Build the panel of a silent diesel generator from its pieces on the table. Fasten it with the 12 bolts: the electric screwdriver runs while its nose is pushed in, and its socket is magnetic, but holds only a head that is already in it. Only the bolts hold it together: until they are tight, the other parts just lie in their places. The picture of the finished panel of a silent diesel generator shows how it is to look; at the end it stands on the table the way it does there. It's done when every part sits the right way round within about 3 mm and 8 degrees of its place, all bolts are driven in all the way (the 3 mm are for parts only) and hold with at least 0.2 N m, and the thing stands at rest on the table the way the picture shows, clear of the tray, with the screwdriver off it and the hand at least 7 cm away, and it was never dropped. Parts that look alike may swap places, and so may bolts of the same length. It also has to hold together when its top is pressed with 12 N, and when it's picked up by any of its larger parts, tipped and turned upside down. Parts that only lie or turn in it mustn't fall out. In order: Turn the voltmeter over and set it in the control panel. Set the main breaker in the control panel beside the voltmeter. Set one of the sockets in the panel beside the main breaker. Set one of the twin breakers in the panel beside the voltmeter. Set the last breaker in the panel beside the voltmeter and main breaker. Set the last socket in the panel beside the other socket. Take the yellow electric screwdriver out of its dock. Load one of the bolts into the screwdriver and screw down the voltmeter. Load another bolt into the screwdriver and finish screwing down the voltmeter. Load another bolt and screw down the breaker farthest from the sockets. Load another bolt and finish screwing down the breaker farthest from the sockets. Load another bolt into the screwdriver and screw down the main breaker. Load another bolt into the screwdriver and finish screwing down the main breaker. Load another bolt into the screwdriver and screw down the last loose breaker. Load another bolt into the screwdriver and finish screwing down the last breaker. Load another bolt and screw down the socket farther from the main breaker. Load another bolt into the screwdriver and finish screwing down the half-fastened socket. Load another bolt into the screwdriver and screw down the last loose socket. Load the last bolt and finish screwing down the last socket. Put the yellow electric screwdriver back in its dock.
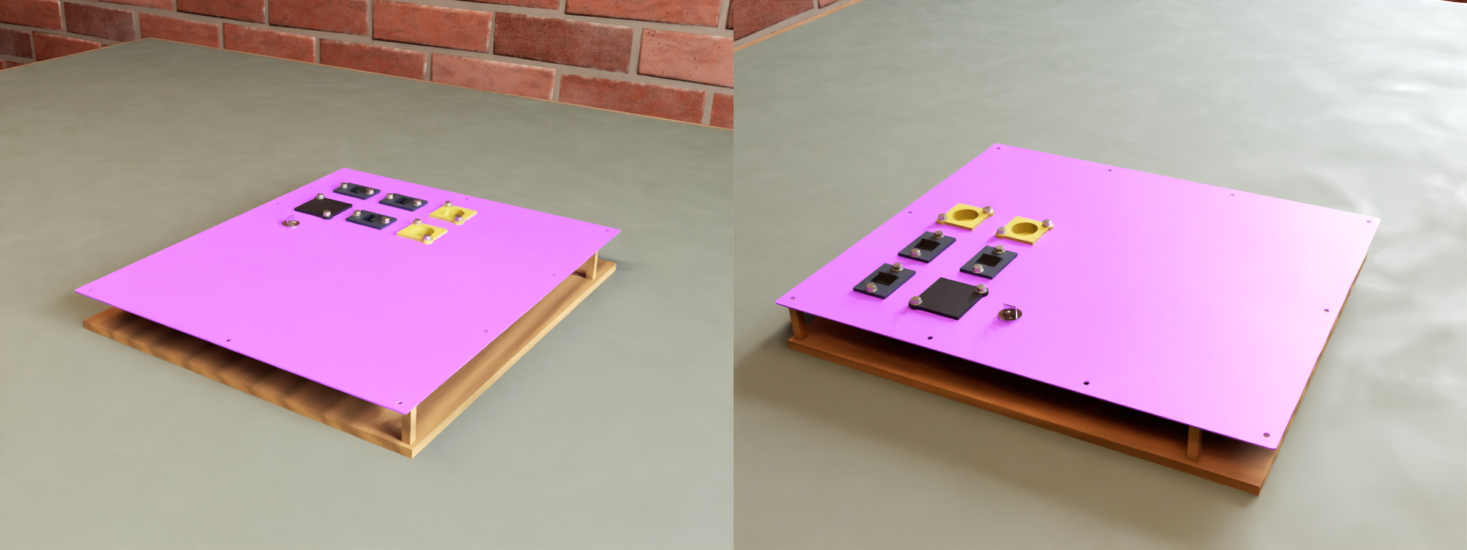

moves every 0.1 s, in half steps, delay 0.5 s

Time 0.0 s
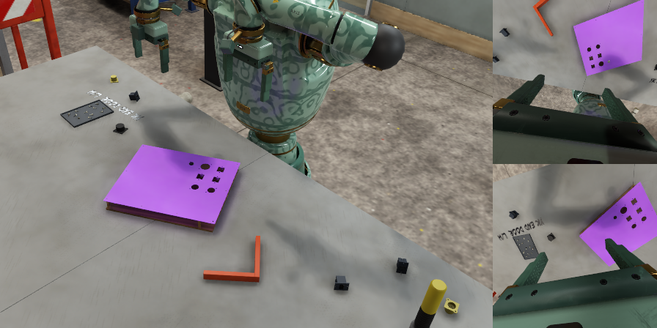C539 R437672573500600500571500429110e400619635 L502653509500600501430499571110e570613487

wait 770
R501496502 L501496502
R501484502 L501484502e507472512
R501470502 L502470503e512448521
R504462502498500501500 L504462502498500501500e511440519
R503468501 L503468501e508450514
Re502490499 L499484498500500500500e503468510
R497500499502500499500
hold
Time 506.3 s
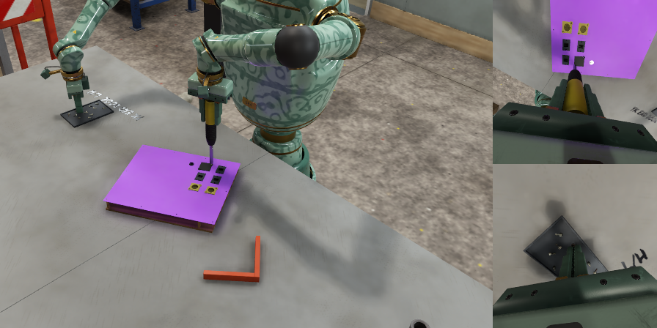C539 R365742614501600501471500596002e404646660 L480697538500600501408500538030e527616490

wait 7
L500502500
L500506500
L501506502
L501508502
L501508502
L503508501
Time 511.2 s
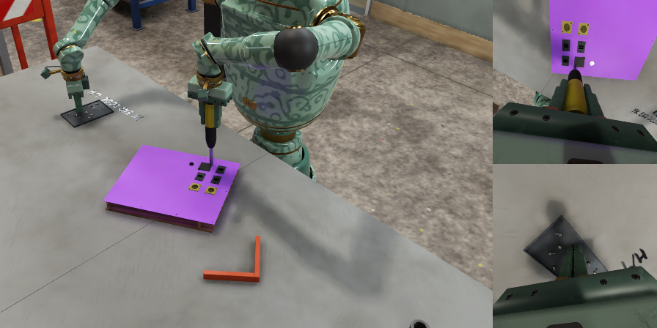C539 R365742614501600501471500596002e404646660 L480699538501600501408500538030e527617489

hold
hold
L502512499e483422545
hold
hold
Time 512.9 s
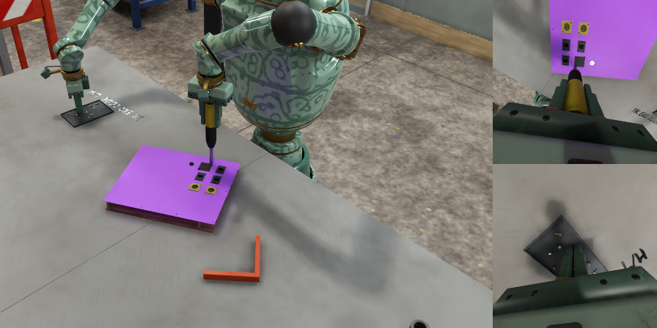C539 R365741614501600501471500596002e404646660 L480699538500600502408500538030e525606495

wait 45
L502510499
R500492500 L502502499
R500480500 L502492499
R503464498 L503476501
R506452494499496498500 L503462501
R515454486495490496500 L498454497
R523462477493486492500 L491460489
R537472457487476489500 L484468477
R550482440480464486500 L478474467
R564490432476458484500 L471480459
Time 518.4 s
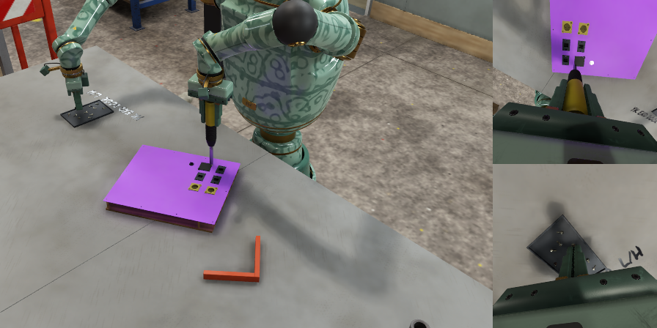C539 R365737614500600501471500596002e404644662 L480697538500600502408500538030e526605495

R571494427472454484500 L468482454
R573496426468454486500e496508486 L466484451
R574492425467456487500 L463482450
R573492424465456488500 L465482449
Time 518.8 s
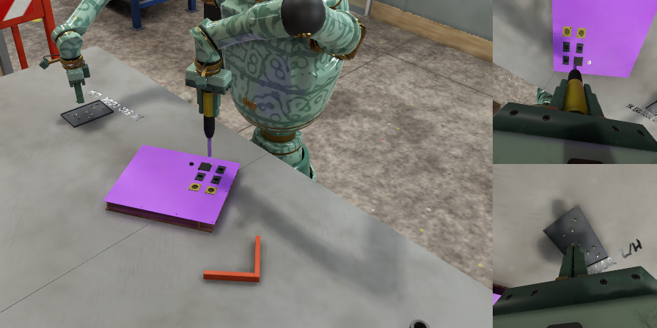C539 R370729608506600495460507592002e405641664 L478689535500600501408500538030e530601496

R571494423462456490500 L465482449
R569494424461458493500 L468484454
R569494424457460495500 L473486463
R570492426456462496500 L482490474
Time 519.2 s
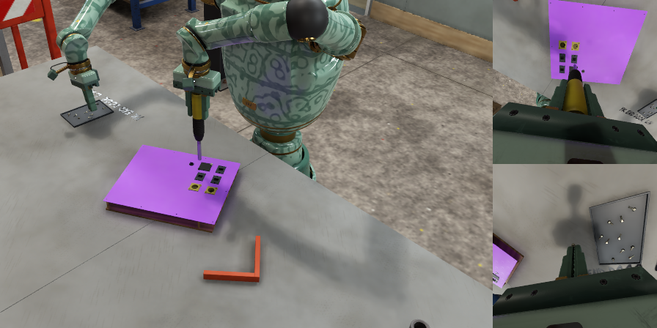C539 R385727593521596480435529570002e404642662 L471685526501600502408500538030e531603494

R568492427455464499500 L490492483
R570492426453466500500 L495494491
R572490425452468501500e505540465
R572490425451470504500
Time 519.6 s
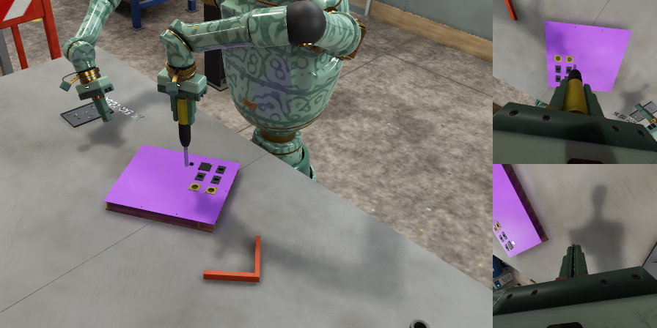C539 R400726576536586465420548535002e403647657 L463681515501600502408500538030e530605493

R570492426449472505500
R570494426449474505500
R571492423449476507500
R571490423447480508500
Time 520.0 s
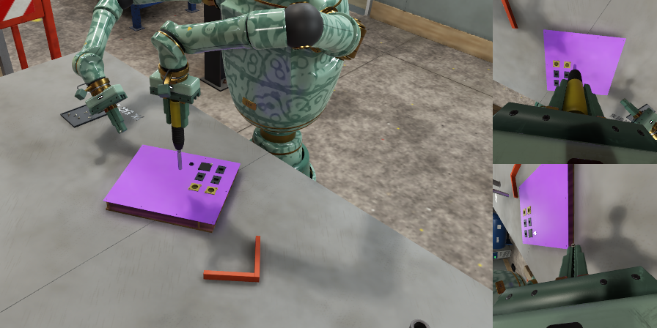C539 R415724560549572451416554494002e403655651 L460680510500600502408500538030e529606493

R570490426447482508500
R565494429447486508500
R560496432451488508500
R554502442465492507500
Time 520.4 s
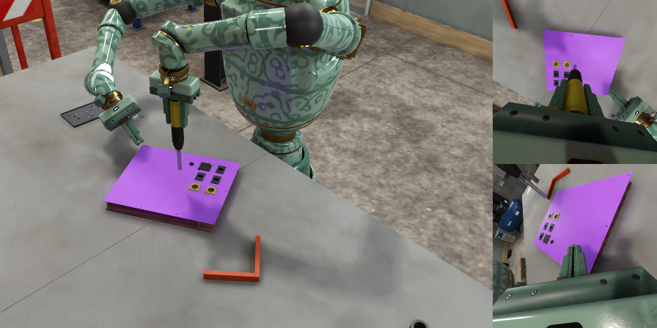C539 R431722544560553440420543458002e406665643 L460680510500600501408500538030e528606493

R548506452477498504500
R541508459488500503500
R537510464 L501498502
R527508475
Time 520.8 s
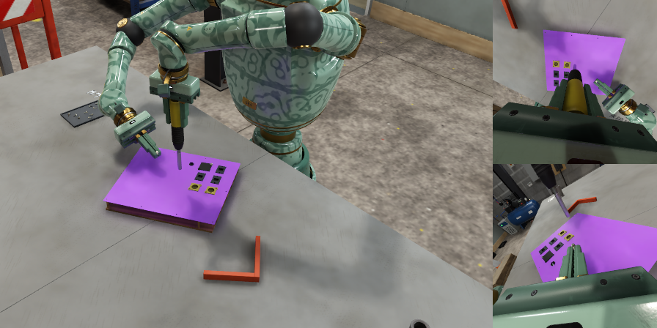C539 R444720529566535434426520436002e413680633 L460680510500600501408500538030e528606493

R517504485
hold
R502500499
hold
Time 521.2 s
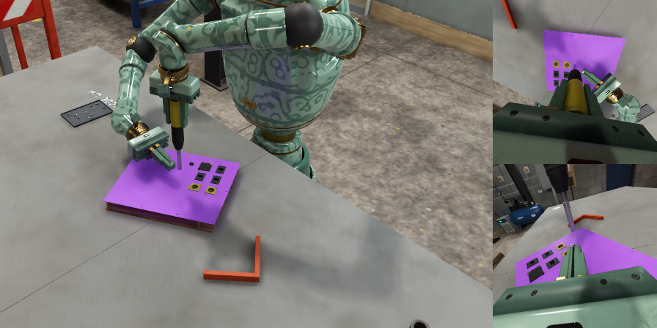C539 R456721516569521430429500430002e421688623 L460680510500600501408500538030e528606493

hold
hold
hold
hold
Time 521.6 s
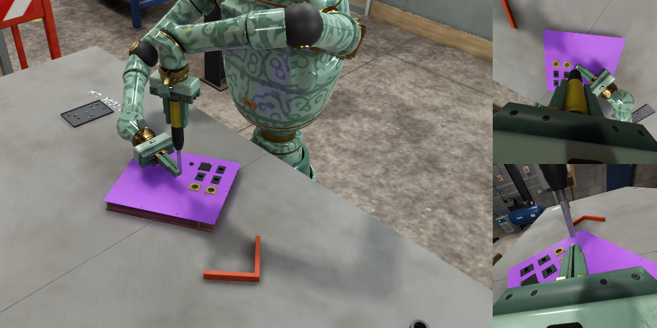C539 R460722512569521430429500430002e423689619 L460680510500600502408500538030e528606493

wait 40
L499498503
L500500507
L497504511
L496504509
L496504509
L497504507
L500504504
L501504502
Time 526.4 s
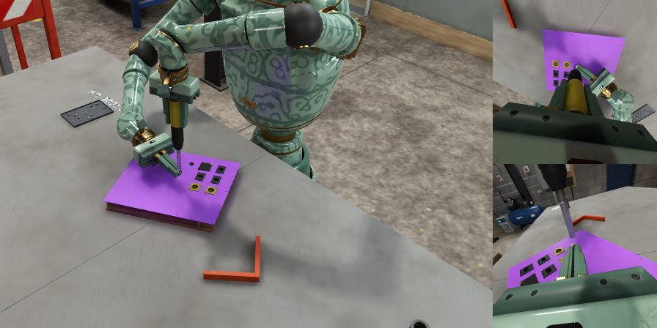C539 R460723512569521430429500430002e423689619 L460681511500600502408500538030e528606493

L500504500
L501496502
hold
hold
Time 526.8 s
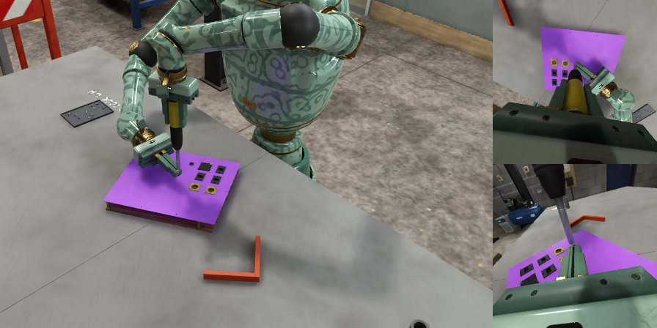C539 R460723512569521430429500430002e423689619 L459682512501600502408500538030e526607494

hold
hold
hold
hold
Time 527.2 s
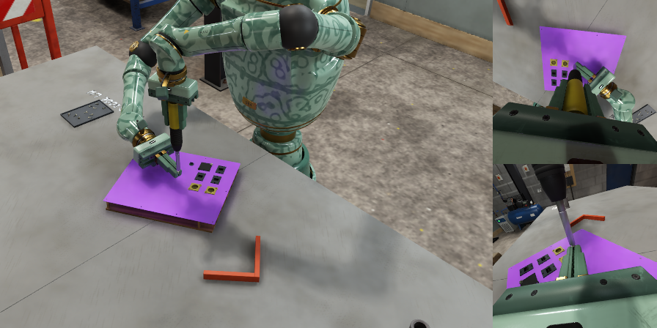C539 R460723512569521430429500430002e423689619 L459683512501600502408500538030e526607494

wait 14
L500498500
L497498499
L497500499
hold
L502498499
hold
L503498501
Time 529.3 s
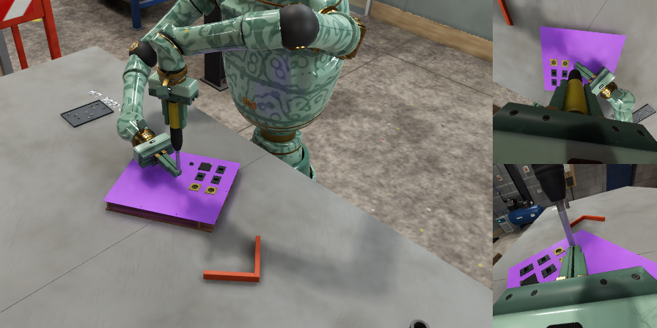C539 R460723512569521430429500430002e423689619 L459683512500600502408500538030e526607494

L504500502
L502498503
L501498502500504500500
L500498500500520500500
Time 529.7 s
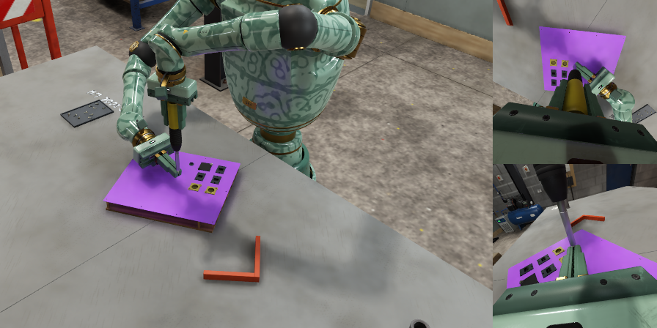C539 R460723512569521430429500430002e423689619 L459683512501600502408500538030e526608494

L500500500500534500500
L500500500500538500500
L503498501500538500500
L503496501500538500500
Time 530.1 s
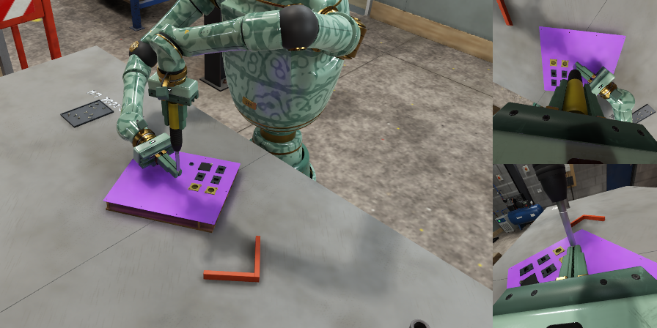C539 R460723512569521430429500430002e423689619 L459683512500600502408500538030e526607494

L501498502500538500500
L501500502500538500500
L501500502500538500500
L503500501500538500500
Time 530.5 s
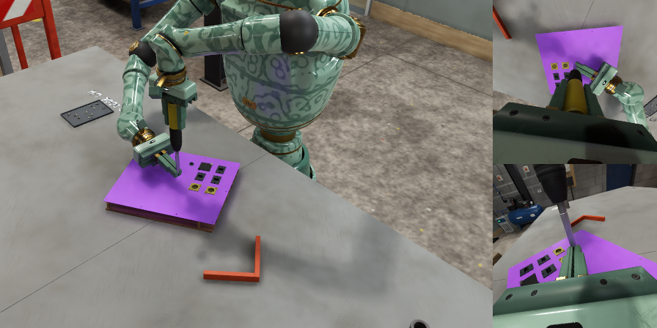C539 R460723512569521430429500430002e423689619 L459683512501600502418500557030e526610493

L502498499500538500500
L500500500500538500500
L501500502500538500500
L501498502500538500500
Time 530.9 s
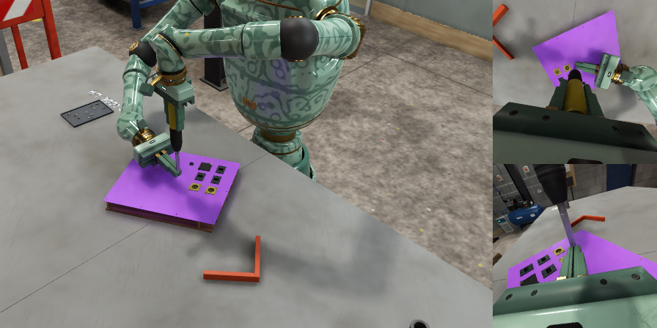C539 R460723512569521430429500430001e423689619 L459683513501600501438500578030e527613491

L501498502500538500500
L501498502500538500500
L501500502500534500500
L503500501500518500500
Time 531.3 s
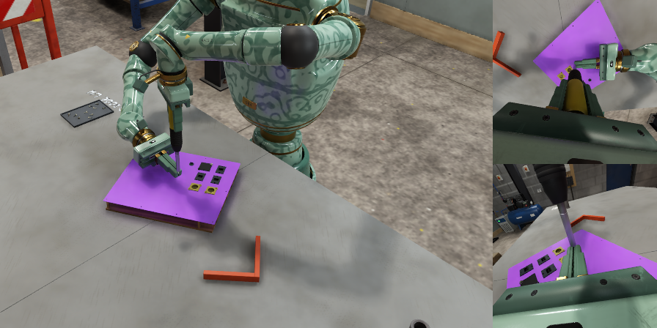C539 R460723512568521430429500430001e423689619 L459684513501600501459499591030e527616490

hold
hold
L500498500
hold
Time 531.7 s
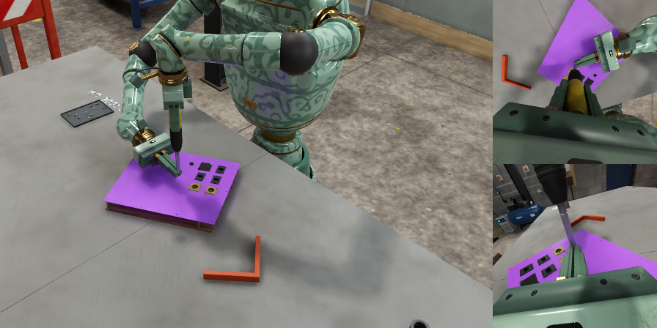C539 R460723512569521430429500430001e423689619 L459684513502600501491499600030e527619489

Le500514496
Re500500500
hold
hold
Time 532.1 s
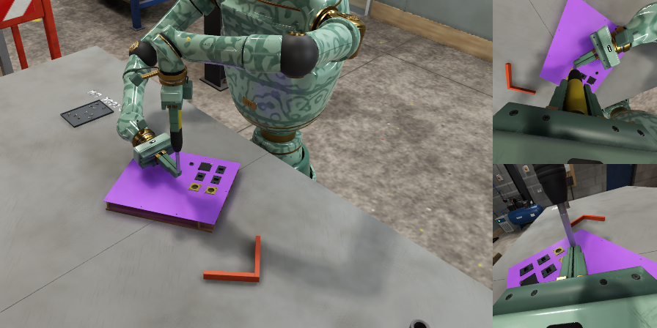C539 R460723512569521430429500430001e423689619 L460684513502600501499499600030e527620488

hold
hold
hold
hold
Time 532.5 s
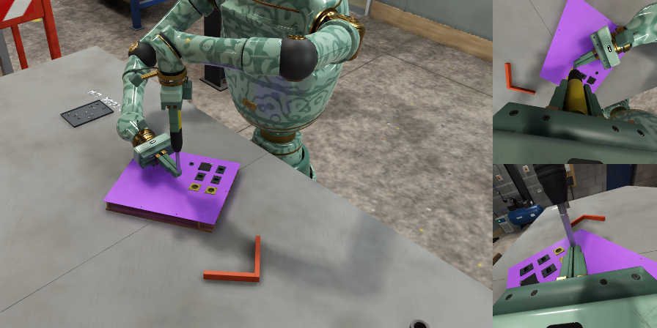C539 R460723512569521430429500430001e423690619 L460684513502600501499499600030e527622488

hold
L501498502
hold
hold
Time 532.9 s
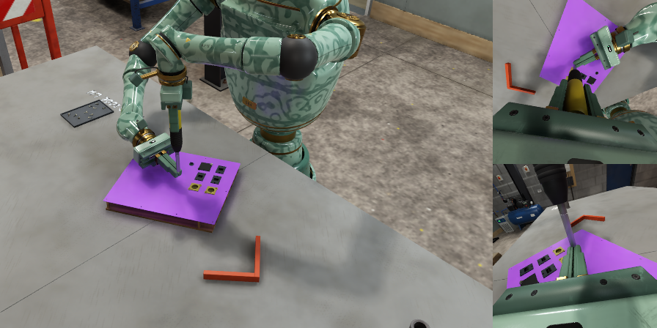C539 R460723512569521430429500430001e423689619 L460684513502600501499499600030e527621488

hold
hold
hold
hold
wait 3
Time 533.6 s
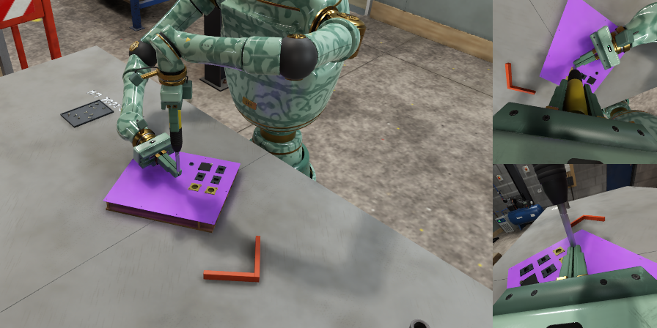C539 R460723512569521430429500430001e423689619 L460684513502600501499499600030e527621488

hold
hold
hold
hold
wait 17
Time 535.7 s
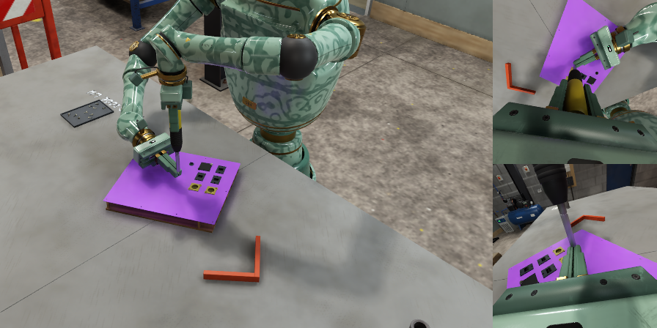C539 R460723512569521430429500430001e423689619 L460684513502600501499499600030e527621488

hold
hold
hold
hold
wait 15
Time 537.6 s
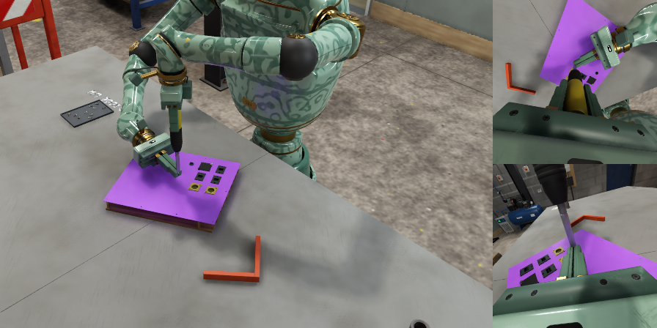C539 R460723512569521430429500430001e423689619 L460684513502600501499499600030e527621488

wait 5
R501498502500500500514
R501498502500500500508
hold
hold
hold
hold
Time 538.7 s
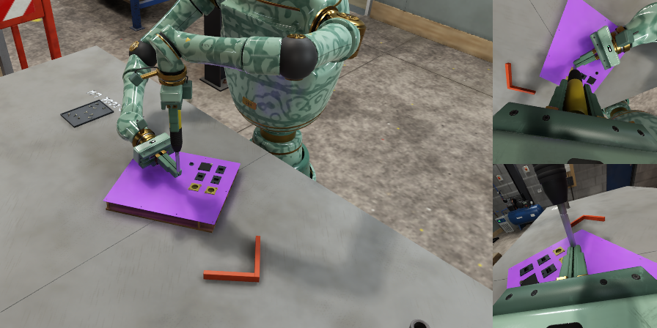C539 R460723512569521430429500430001e423689619 L460684513502600501499499600030e527621488

hold
hold
hold
hold
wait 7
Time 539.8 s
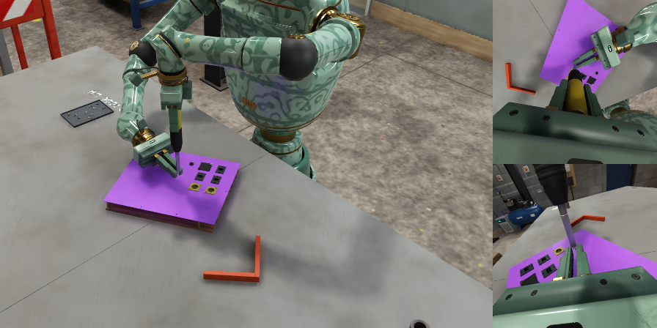C539 R460723512569521430429500430008e423689619 L460684513502600501499499600030e527621488

R498498504
R490496511
R479492524
R465490539499500503500
R450490553500498507500 L502494503
R440494564502498515500 L503488505
R435496571503496524500 L510486517
R436500576505492532500 L522490536
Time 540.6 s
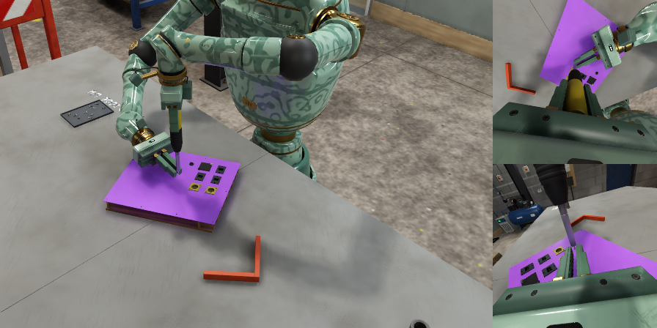C539 R459723513569521430429500430008e423689620 L460684513502600501499499600030e527621488

R437504575506490538500 L530496550
R436506576507488540500 L533498555
R436506576508486542500 L534500557
R433506575508484542500 L533502555
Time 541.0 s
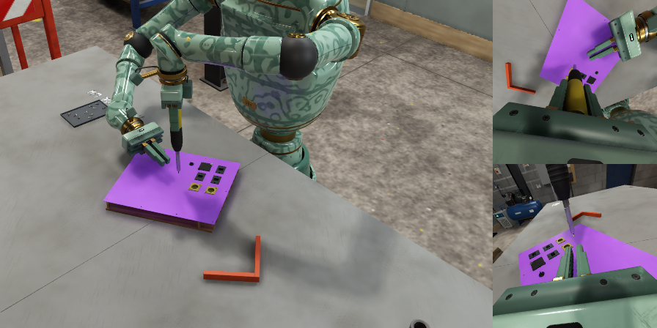C539 R448721524567526431429496430008e417685631 L460683513502600501499499600030e527621488

R431506576509484539500 L529510548
R431508576511482538500 L519518535
R429510577512480539500e489452532 L510528520
R428510578511480538500 L505536509
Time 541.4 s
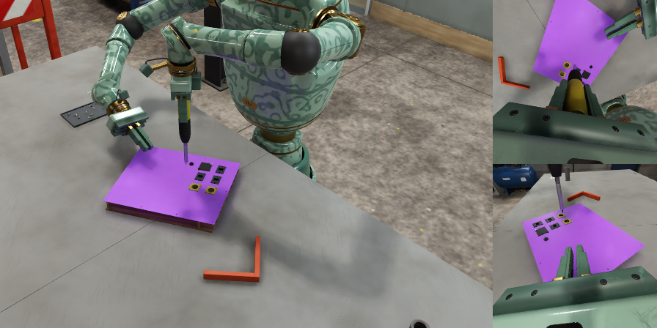C539 R434722540562546436437481425008e410674643 L465682522502600500499500600030e528618488

R428508578513478537500 L504532502
R428506578514478536500 L501522502
R428504578516476535500 L501512502
R431506579516476535500 L501504502
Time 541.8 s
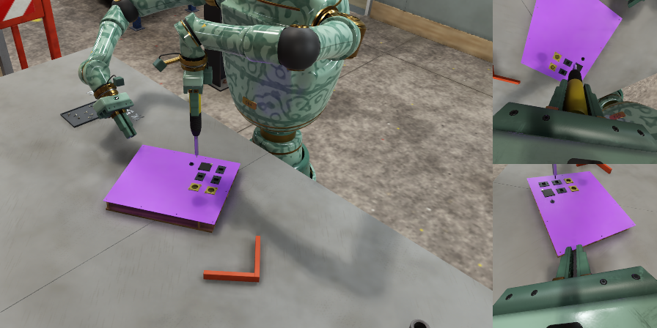C539 R419723556552567446454469417008e406664653 L471685533502600501499499600030e527617489

R431506579518476534500
R432504578518474531500
R431502579520474530500
R430500581520474530500
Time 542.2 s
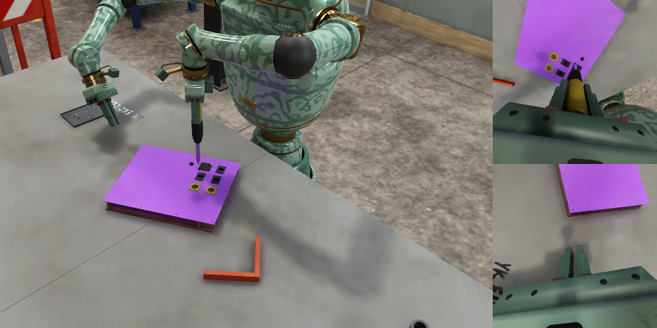C539 R404725573538583460476467409008e405655660 L471692533502600501499499600030e526621489

R431500579521474527500
R435502571520474525500
R448512557517480520500
R465522539513486513500e497496495
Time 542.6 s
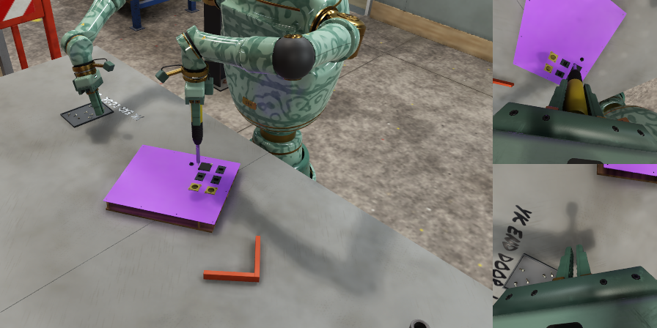C539 R391726588524593474497474403008e406650665 L471693534502600501499499600030e526622489

R482532520509492507500
R492540507
R498538504
R500526500501500502500
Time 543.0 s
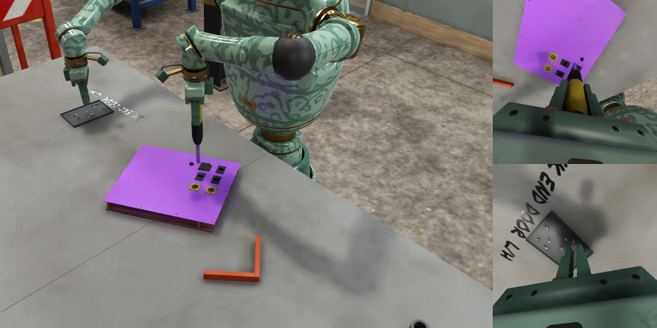C539 R374727606506600493523492403008e407647668 L471693534502600501499499600030e526622489

R500514500
hold
hold
hold
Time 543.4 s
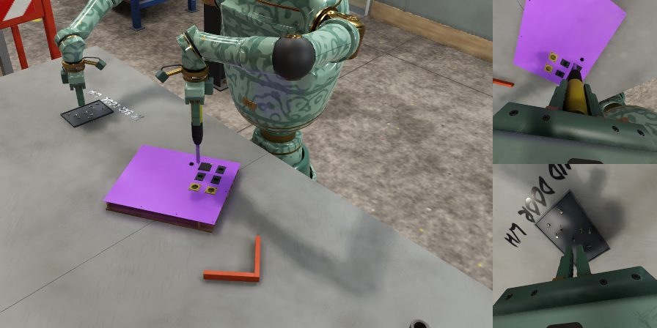C539 R369734612500600499529499404008e406648666 L471693534502600501499499600030e526622489

hold
hold
hold
hold
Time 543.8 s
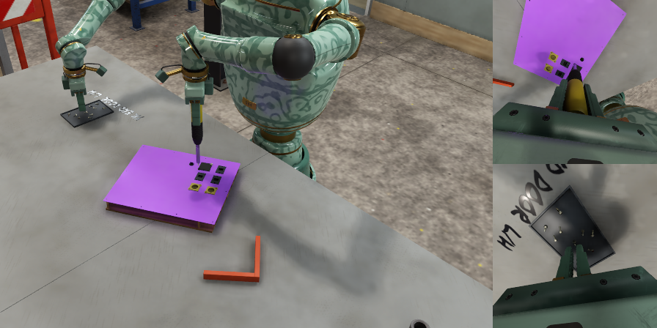C539 R369738612500600500530500404008e406650665 L471693534502600501499499600030e526622489

hold
hold
hold
hold
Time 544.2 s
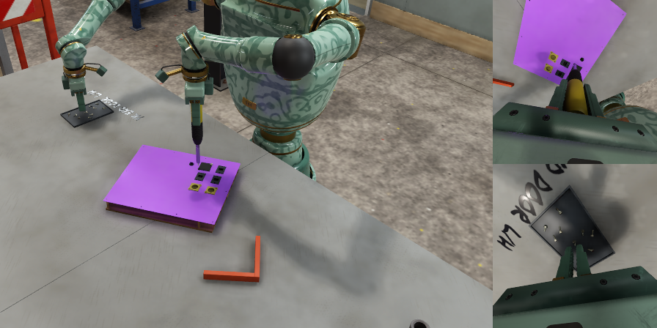C539 R369738612500600500530500404008e406650665 L471693534502600501499499600030e526622489

hold
hold
hold
hold
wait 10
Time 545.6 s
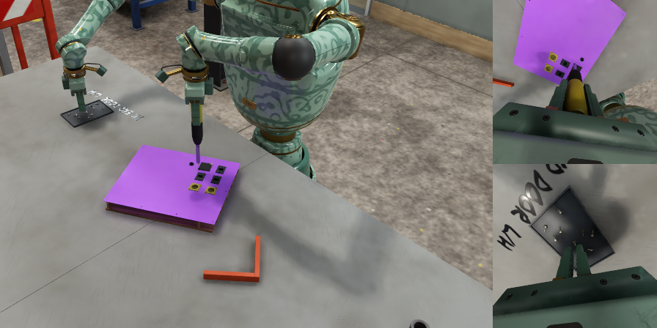C539 R369738612500600500529500404008e406650665 L471693534502600501499499600030e526622489

hold
hold
hold
hold
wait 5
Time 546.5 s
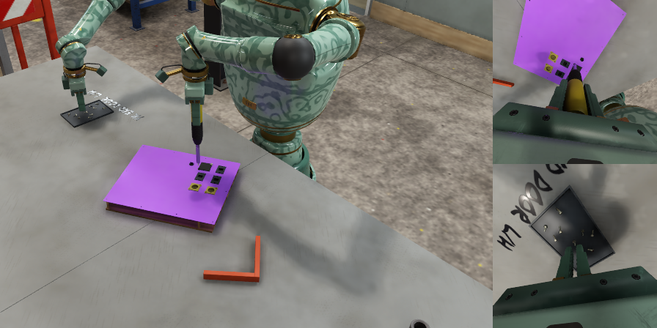C539 R369738612500600500530500404008e406650665 L471693534502600501499499600030e526622489

hold
hold
hold
hold
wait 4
